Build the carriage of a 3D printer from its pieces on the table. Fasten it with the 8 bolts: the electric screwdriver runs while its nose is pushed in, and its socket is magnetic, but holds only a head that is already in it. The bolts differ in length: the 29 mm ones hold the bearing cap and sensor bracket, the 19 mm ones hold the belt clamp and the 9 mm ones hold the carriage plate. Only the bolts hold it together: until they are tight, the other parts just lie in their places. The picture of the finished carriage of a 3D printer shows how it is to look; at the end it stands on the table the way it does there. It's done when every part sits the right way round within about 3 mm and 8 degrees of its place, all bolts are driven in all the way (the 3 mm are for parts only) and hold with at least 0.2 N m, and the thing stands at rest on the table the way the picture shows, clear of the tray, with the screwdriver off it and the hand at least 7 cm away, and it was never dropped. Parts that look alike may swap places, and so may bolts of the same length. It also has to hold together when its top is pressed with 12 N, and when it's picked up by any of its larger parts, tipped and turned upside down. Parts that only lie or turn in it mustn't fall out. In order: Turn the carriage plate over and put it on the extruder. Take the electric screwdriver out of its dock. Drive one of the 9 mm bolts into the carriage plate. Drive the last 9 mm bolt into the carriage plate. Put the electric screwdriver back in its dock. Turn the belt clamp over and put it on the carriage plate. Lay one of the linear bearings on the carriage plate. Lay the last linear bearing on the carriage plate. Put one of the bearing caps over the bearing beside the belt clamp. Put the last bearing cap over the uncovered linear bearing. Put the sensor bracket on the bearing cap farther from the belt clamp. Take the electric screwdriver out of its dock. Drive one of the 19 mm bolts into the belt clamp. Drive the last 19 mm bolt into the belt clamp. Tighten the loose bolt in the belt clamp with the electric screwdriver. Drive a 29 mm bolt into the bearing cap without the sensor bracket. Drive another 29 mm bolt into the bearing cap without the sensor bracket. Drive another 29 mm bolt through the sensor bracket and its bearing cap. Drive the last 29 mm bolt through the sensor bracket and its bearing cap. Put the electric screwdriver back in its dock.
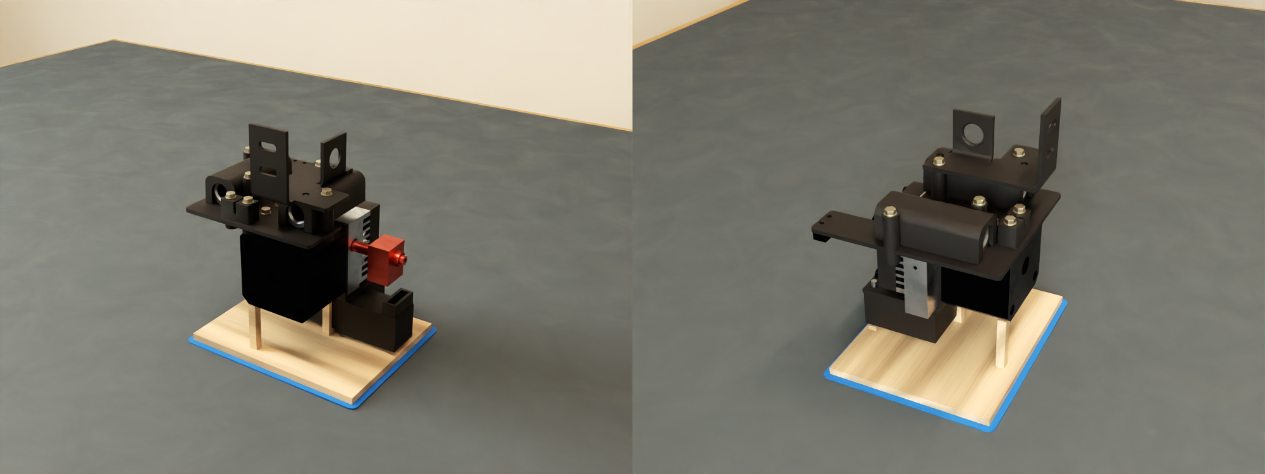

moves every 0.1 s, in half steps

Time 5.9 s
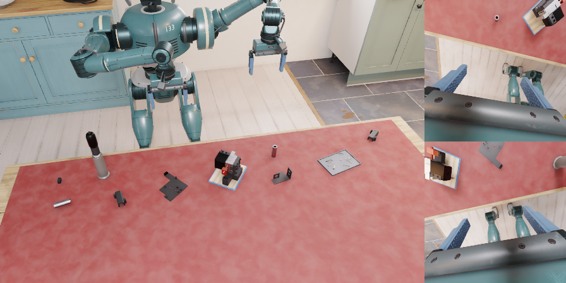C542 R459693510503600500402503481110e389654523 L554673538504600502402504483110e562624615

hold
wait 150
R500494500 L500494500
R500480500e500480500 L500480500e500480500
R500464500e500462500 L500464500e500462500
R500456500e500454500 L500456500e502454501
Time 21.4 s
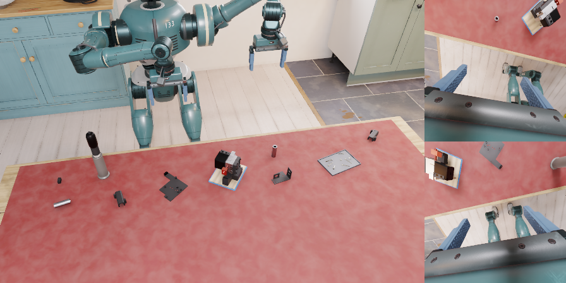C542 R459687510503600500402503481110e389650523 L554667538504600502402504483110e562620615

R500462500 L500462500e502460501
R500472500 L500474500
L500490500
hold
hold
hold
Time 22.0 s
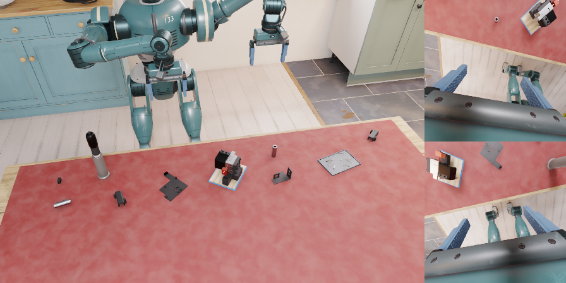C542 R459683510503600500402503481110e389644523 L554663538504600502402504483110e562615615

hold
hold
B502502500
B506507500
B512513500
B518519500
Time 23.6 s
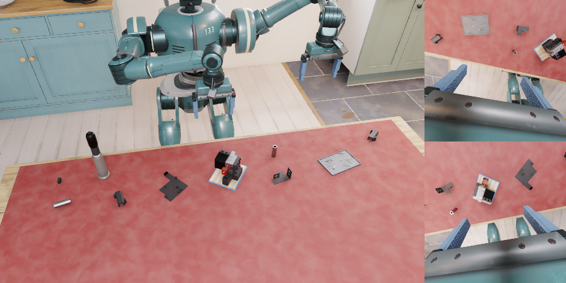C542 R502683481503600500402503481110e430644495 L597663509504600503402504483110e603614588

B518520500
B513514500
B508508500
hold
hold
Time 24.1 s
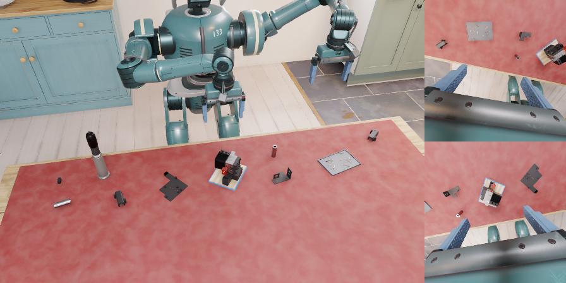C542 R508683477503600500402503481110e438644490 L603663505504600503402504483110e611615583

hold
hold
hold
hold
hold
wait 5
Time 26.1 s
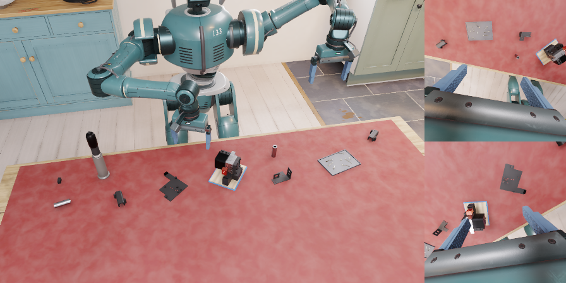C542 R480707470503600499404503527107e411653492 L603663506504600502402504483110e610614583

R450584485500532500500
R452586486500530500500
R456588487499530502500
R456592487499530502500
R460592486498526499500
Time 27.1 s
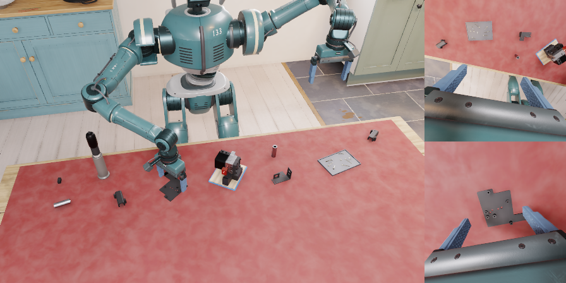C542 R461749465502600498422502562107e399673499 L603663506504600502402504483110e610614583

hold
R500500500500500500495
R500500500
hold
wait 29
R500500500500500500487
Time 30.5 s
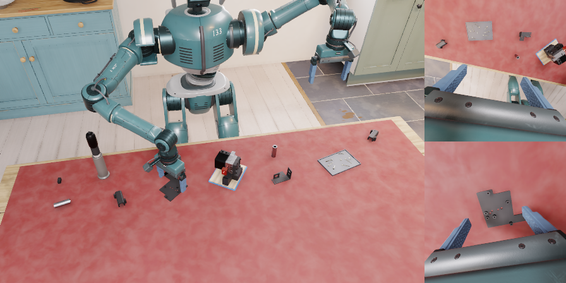C542 R461749465502600498422502563104e399673499 L603663506504600502402504483110e610614583

R499504502
R501508504
R501512504
R501512504498500499500
R501510504
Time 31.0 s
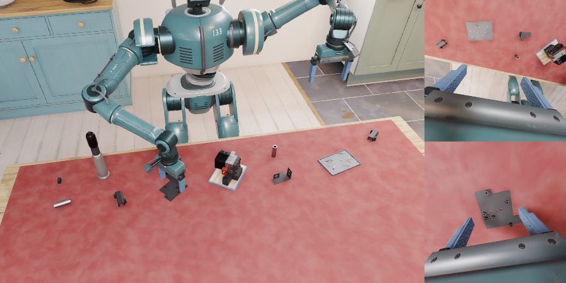C542 R461751466502600497422503563092e399674499 L603663506504600502402504483110e610614583

R499510504500500500493
R499512502
R501512503
R501510503
R500510500
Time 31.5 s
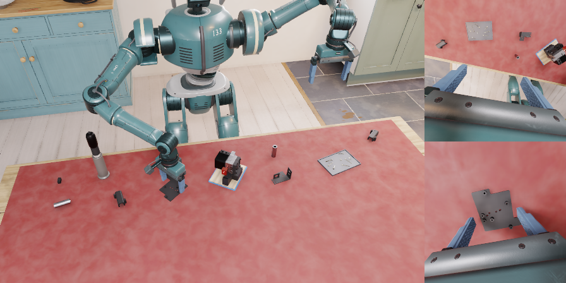C542 R461754466502600498422503563085e399675499 L603663506504600502402504483110e610614583

R500512500
R501512503498500499500
R501510503
R500508500
R498506499
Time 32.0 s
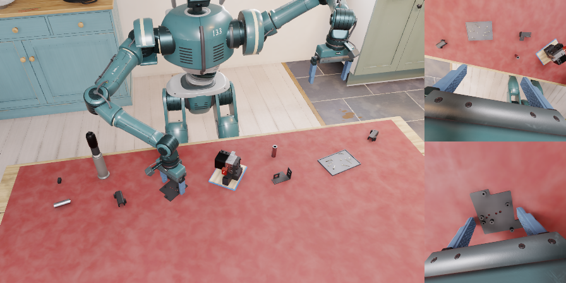C542 R461757466502600497422503563085e400677499 L603663506504600502402504483110e610614583

R498504499
R500504500
R500506500
R500506500
R500504500
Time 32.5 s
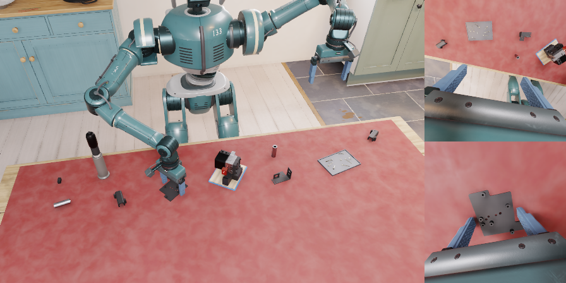C542 R461758466502600497422503563085e400677499 L603663506504600502402504483110e610614583

R500502500
R500502500
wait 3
R500500500500500500460
R500500500500500500460
R500500500500500500460
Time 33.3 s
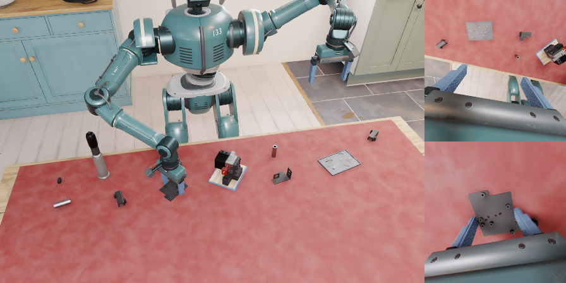C542 R461759467502600497422503563074e400677499 L603663506504600502402504483110e610614583

R500500500500500500460
R500500500500500500490
R500500500500500500490
R500500500500500500490
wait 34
R500498500 L498500499
R501486498 L481494500497502503500
R501470498 L456488500492506510500
R500456500e491474495 L430504501482514521500
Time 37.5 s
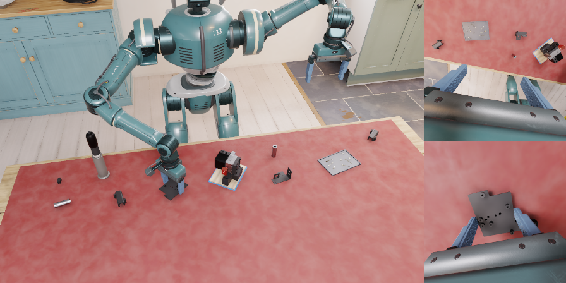C542 R461756466502600497422503563074e400676499 L598661506501600500401501485110e611614584

R502450501 L410526499472522533500
R509440505501498492500 L403544499467526540500
R517432512501496479500 L403552499467526541500
R528430524500494464500 L404556501466528543500
R540430533499492453500 L406558502465528545500
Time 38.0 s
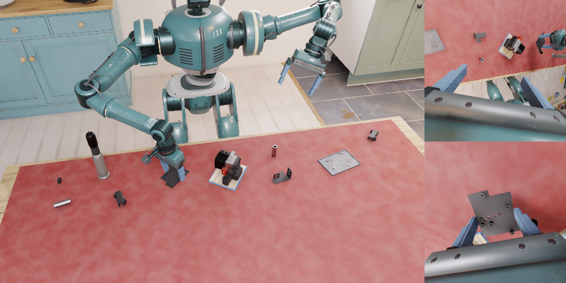C542 R464740469517599497422515561074e392670502 L574672506464590476407466512110e620638591

R544436538502490446500 L411558501464528543500
R545442541501490441500 L413558500464526543497
R545446543501490441500 L413558502466526543500
R546448543501490441500 L414558504467526541500e490582511
R546452543501490441500 L418558506467526540500
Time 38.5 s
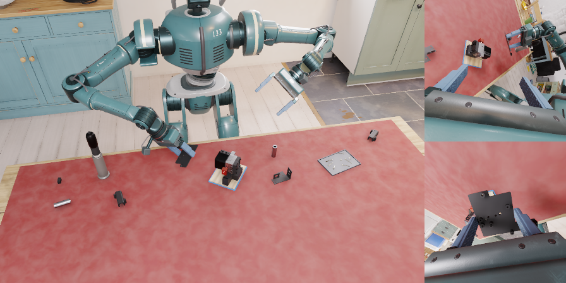C542 R477724480564577501435553554074e378672513 L551688507426558466433443547107e621669595

R546454545500490439500 L418560506467526540500
R547456548499490441500 L418556504468524538500
R548458550499490441500 L416556505468524538500
R547462554501490441500 L414552504471522536500
R548468557501490441500 L414548504474520531500
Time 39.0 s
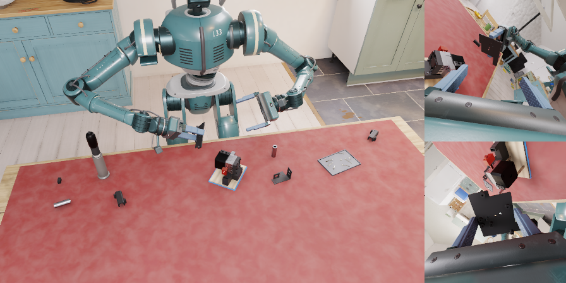C542 R490713493594532508468581550074e374684523 L529704509405518473468444576107e605705593

R548480559499490447500 L419534502480516523500
R546492558498492455500 L429522497487510514500
R535500546500496470500 L445510494
R523508531501498485500e518530515 L458504494499502502500
R512508515 L476500496
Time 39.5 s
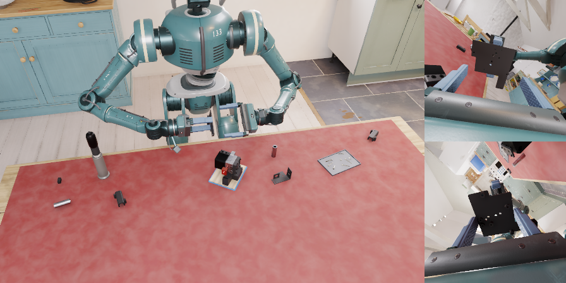C542 R501711506599498513495587549074e380702531 L512709508402503481482449584107e591719587

hold
hold
hold
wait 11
L498500499500500500494
L489500496
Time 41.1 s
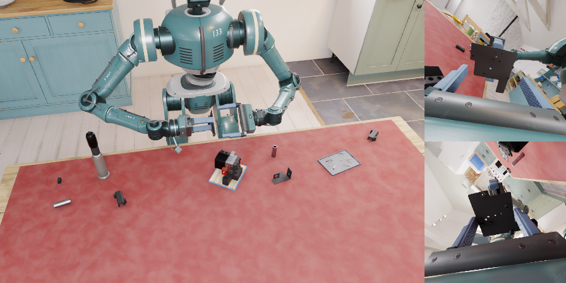C542 R501712506599498514495587549074e381702531 L511709508402504481482449584106e590719587

L477500494500500500492
L473502493
L471504492
L477502494
L482500496
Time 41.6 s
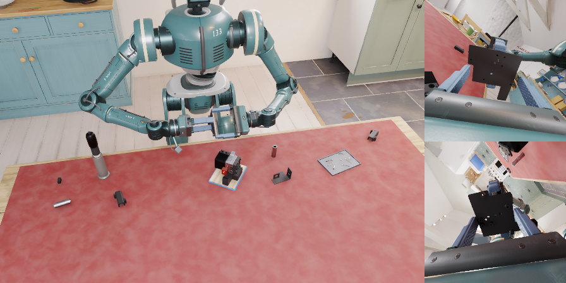C542 R501712506599498514495587549074e381702531 L504710506402503481482449584098e587721583

L490500499
hold
hold
L500500500500500500460
L500500500500500500460
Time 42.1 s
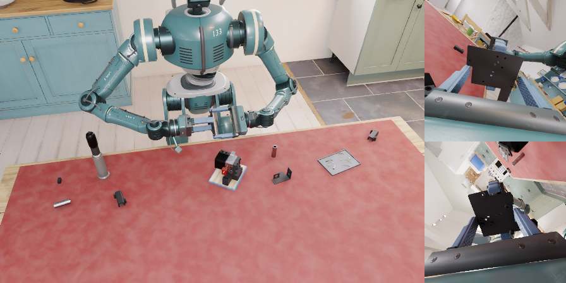C542 R501712506599498514495587549074e381702531 L503710506402504481482449584093e586722583

L500500500500500500460
R500502500 L500498500500500500460
L500498500500500500490
R500502500500500500500 L500498500499500502490
L500498500499500502490
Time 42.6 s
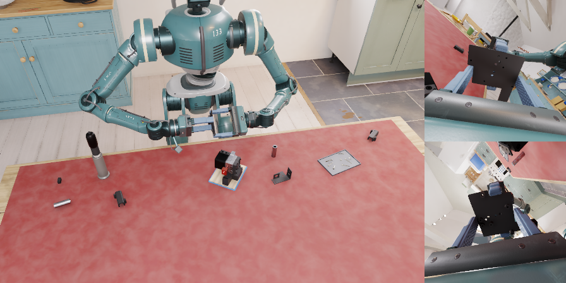C542 R502712507599498514495587548074e381702531 L503710506402504481482449584086e586722583

hold
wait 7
R500502500500500500514
R500502500500500500511
hold
hold
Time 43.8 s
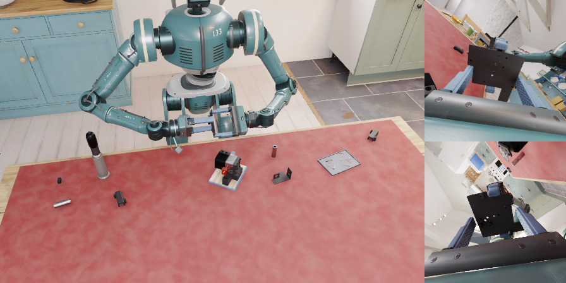C542 R502712506599498514495587549085e381702531 L503710506402503481482449584086e586722583

R498498499
R488498498
R480498497
R478498497
R482498498
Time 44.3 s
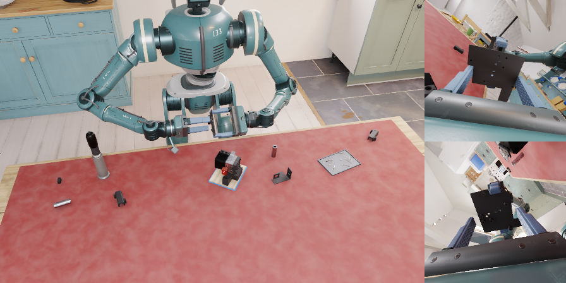C542 R497711506599498514495587548085e379701533 L503710506402503481482449584086e586722583

R490500499
hold
hold
hold
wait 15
R496496501 L501500498499502496500
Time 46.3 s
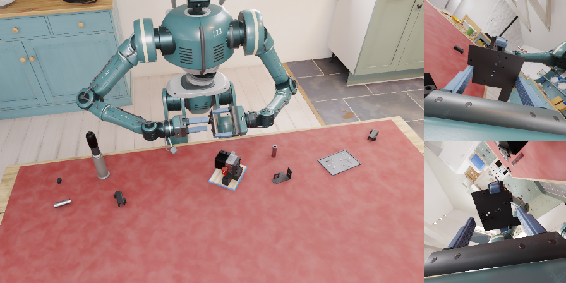C542 R497711506599498514495587548085e378701533 L503710506402504481482449584086e586722583

R484482503496498505500 L507500486493510483500
R469466504494494513500 L515500475485518470500
R450454504484488528500 L518504472480528453500
R432448506474482544500 L518506472476534441500
R423454508469480553500 L520510473473536438500
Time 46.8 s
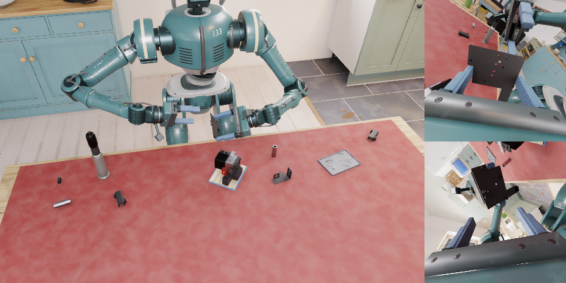C542 R484701507594525522468589533085e369684531 L506710499408540500487470595086e592713563

R422462507467478559500 L523510476473536438500
R418468506466476562500 L522508478473536436500
R416474503468476563500 L525508477473536436500
R415478503468476563500 L525508477473536436500
R413482502466476562500 L525508475473536438500
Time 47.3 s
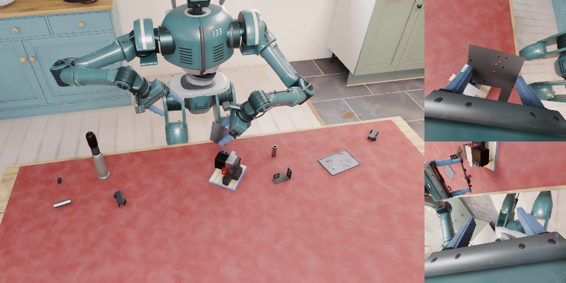C542 R460693507558578522420560497085e365666528 L510712494450586509512497599086e590697538

R409484501466474562500 L525508475473536438500
R407488500469476561500 L525510475475536438500e468438438
R401496500469476561500 L523514476475534443500e476426445
R401506500471478554500 L520520479478528452500e485426457
R421516503481484536500e483486526 L513530487488516473500
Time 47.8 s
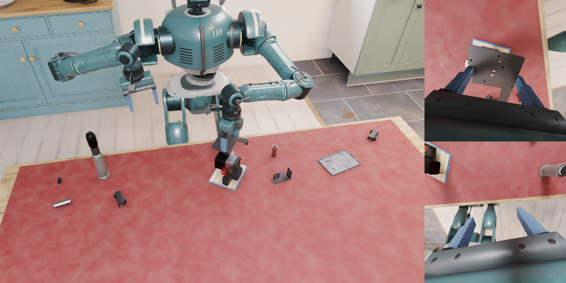C542 R434691507509600502405509469085e366660527 L514718489499600496541504591086e583680522

R448520503491490520500 L506532496e497496497
R477510500e490498518 L500520500500500500500
R493504502 L500504500
L499502502500500500500
hold
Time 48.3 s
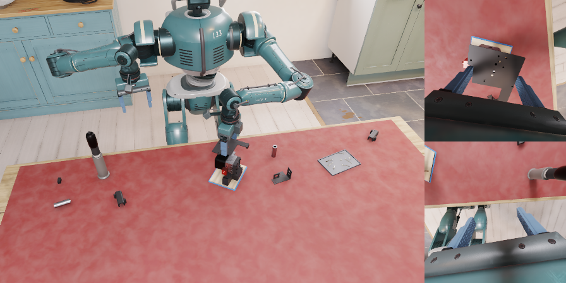C542 R429693507503600500406503466085e363658531 L514722489500600495542504591086e583680522

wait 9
L500498500
hold
hold
L500502500
L500506500
L500510500
L500512500
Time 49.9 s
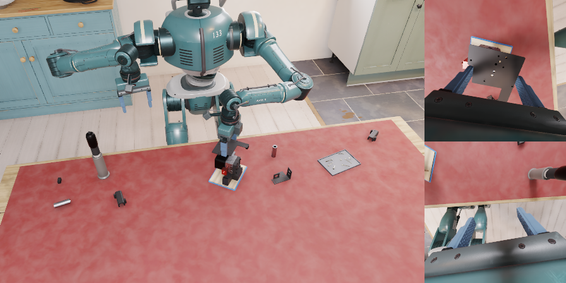C542 R429693507503600500406503466085e363658531 L514723489500600495542504591086e583681522

L499512502
L502510501
L502510501
L502510501
L500510500
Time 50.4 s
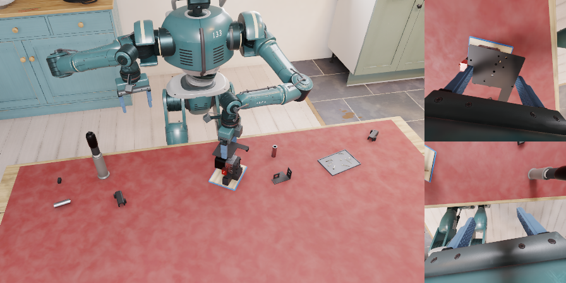C542 R429693507503600500406503466085e363658531 L514726489500600495542504591086e583682522

L500510500
L500508500
L500506500
L500506500
L499506502
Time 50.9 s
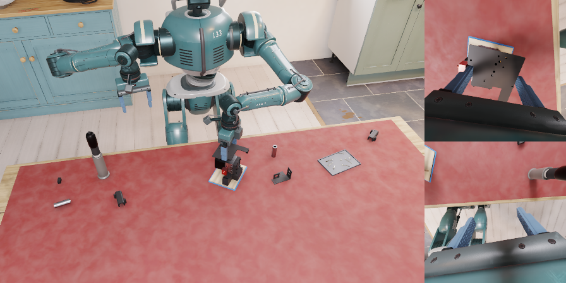C542 R429693507503600500406503466085e363658531 L514729489500600495542504591086e583683523

L500504500
L500502500
L500504500
hold
L500502500
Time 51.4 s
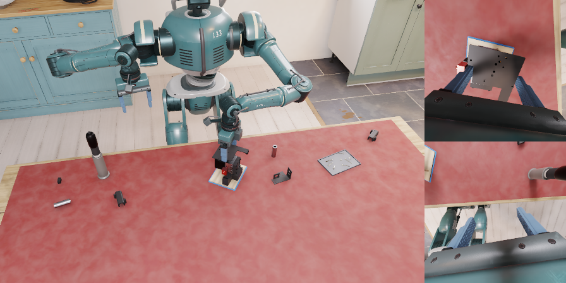C542 R429693507503600500406503466085e363658531 L514730489500600495542504591086e583684523

L500504500
hold
L500500500
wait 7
L499502502
L499504502
hold
L500506500
L498506499
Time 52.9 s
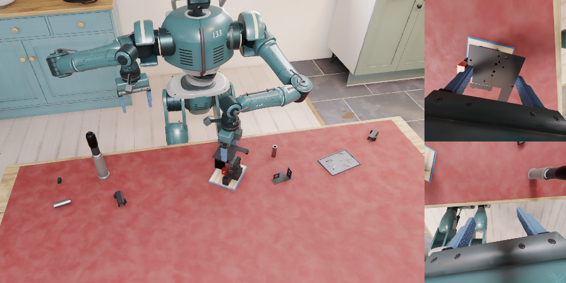C542 R429693507503600500406503466085e363658531 L514730489500600495542505591086e583684523

hold
L499506497
L499506497
hold
hold
hold
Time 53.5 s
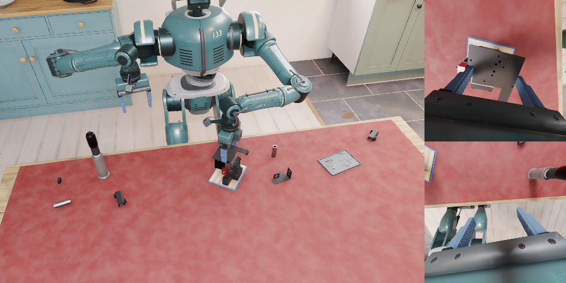C542 R429694507503600500406503466085e363659531 L514730488500600495542504591086e582684523

hold
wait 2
L498502499501500498514
L499502502501500498507
L499500502
hold
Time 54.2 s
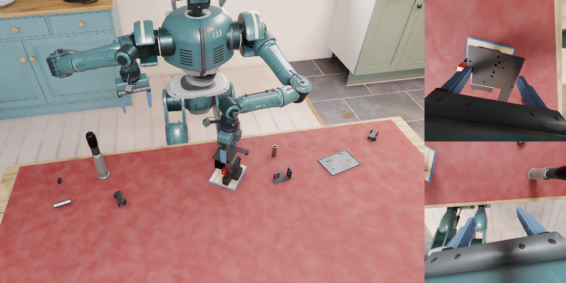C542 R429693507503600500406503466085e363659531 L514731489501600495542504591093e582684523

L500498500499500502504
L500488500
L500472500
L501472498
hold
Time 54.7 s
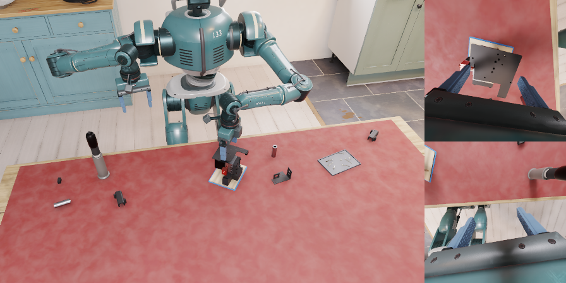C542 R429693507503600500406503466085e363658531 L514726489500600495542504591097e582682522

hold
hold
hold
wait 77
R489490494500502500500
R475476487501504498496
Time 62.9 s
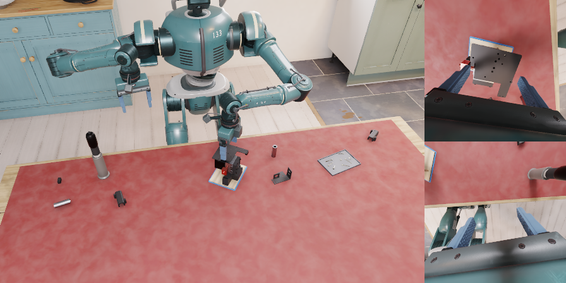C542 R428693506503600500406503467085e363658532 L514726489500600495542504591097e582682522

R453468476499510496500
R435464463499516496496
R423466454499524496500
R419472451499528496495
R415482452501530498500
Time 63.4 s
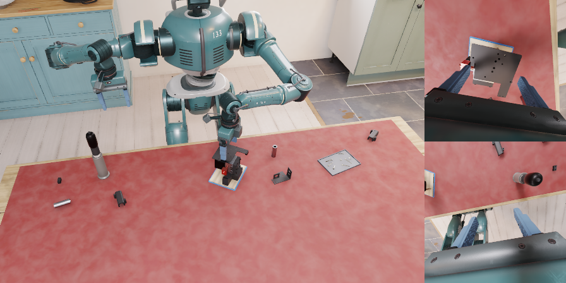C542 R411684497508600499402507483072e358656543 L514726489500600495542504591097e582682522

R413490451501534503495
R415504452501534504500
R417520453502534507500
R433538462502528507500
R460552476500516506500
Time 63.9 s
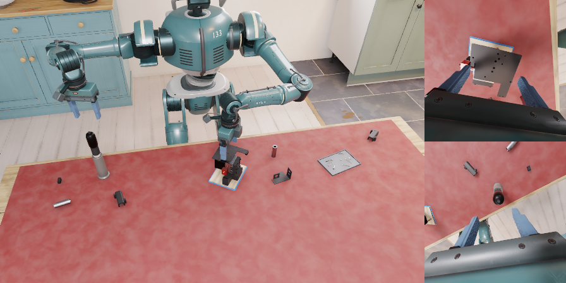C542 R390687485505600499401505513067e357656547 L514726489500600495542504591097e582682522

R482550490499506504500
R497542497499502502503
R500526500
R502512501500500500496
hold
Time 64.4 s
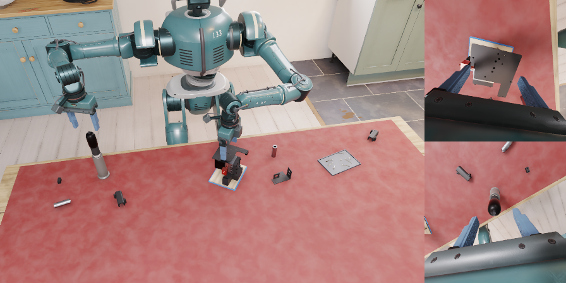C542 R387696484503600499401503516066e356657549 L514726489500600495542504591097e582682522

hold
hold
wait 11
R500502500500500500490
R500514500
R501528503500500500488
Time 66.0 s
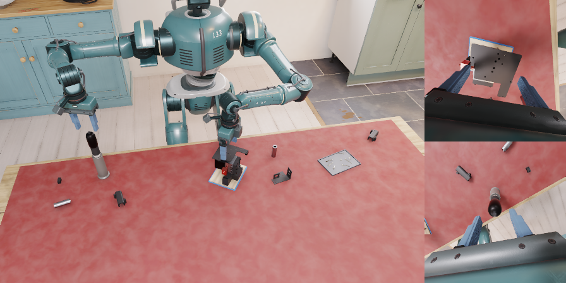C542 R388698484503600499401503516053e356657549 L514726489500600495542504591097e582682522

R501536503
R499540502
R500542500
R500542500
R500542500
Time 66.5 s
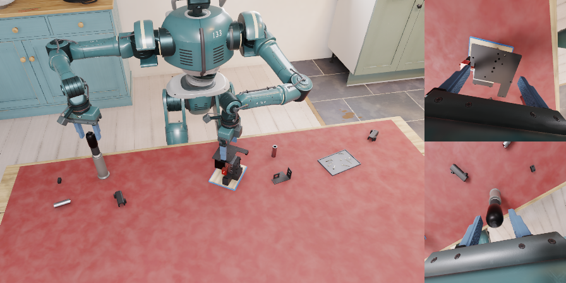C542 R388709484503600499401503516053e356657551 L514726489500600495542504591097e582682522

R502542501
R502538501
R500534500
R498520499
hold
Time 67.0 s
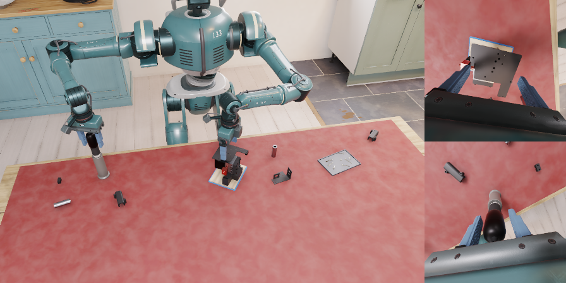C542 R388717484503600499401503516053e356657551 L514726489500600495542504591097e582682522

hold
R500500500500500500460
R500500500500500500460
R500500500500500500460
R502500501500500500460
R500500500500500500464
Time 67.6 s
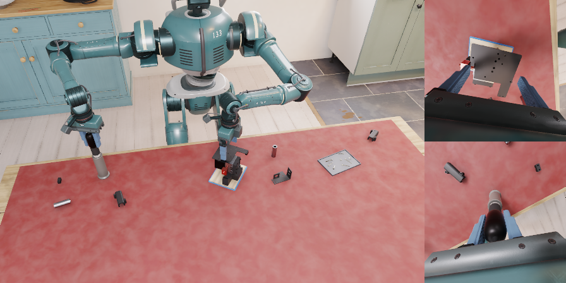C542 R388717484503600499401503516034e356657551 L514726489500600495542504591097e582682522

R500500500
hold
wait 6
R500488500
R499468502
R499444502
